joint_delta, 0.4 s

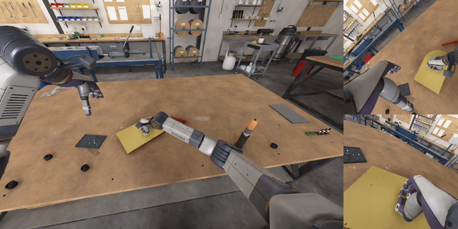R joints 54 9 -61 74 39 -51 37, 644 99 34, 1 31 -95, 91 39 14, 0, tips 18 36 106, 19 54 109, 7 45 63, -10 43 56, -22 42 51. L joints 73 42 -35 112 58 -113 45, 539 230 339, -1 0 -100, -100 0 1, 96, tips 15 12 123, 21 -106 124, 4 -106 125, -13 -107 122, -28 -104 102. Torso joints 627. Base. Head -8 40. Camera 135 -12 588, 76 -11 -64, -14 -99 0

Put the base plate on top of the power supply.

R495498502494495508503500t502517490i503482485m500500500r499500499l500500500 L500500500502500499501500 B500500500 E500500
